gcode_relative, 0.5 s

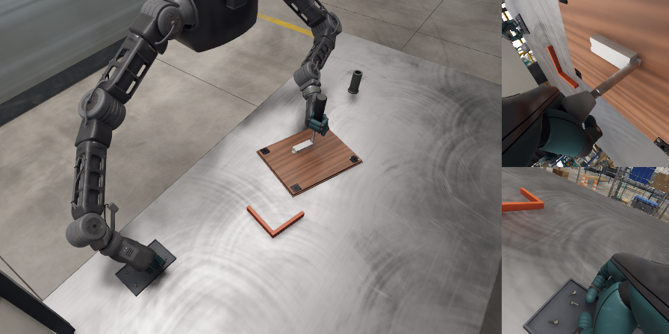R 421 -672 18, -8 25 -97, 96 29 0, 6, tips 17 32 106, 18 62 108, 7 44 74, -10 40 66. L 533 20 122, 96 8 -27, 2 94 34, 0, tips 36 -64 102, 19 -34 73, 6 -34 72, -9 -30 68. Base. Camera 936 -801 962, -45 47 -76, 72 69 0

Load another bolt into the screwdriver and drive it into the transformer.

T1 G91 G1 X0.0 Y0.0 Z0.0 A0.0 B0.0 C0.0 S6.5
T2 G91 G1 X0.0 Y-0.1 Z-1.8
T2 M100 (middle) -0.8 1.0 0.0
